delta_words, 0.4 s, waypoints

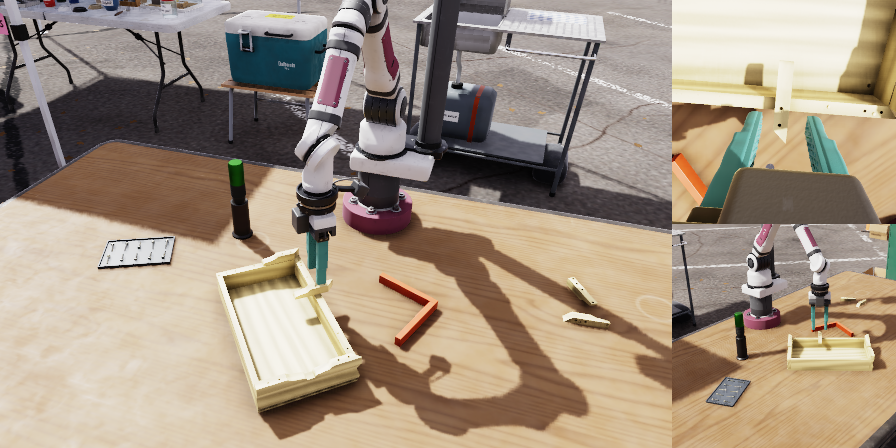R -24 591 721, -1 100 0, -37 0 93, 36. Camera 688, 1 56 83, 100 -2 0

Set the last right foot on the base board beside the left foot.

R left 1 down 36 near 2 tipaway 0
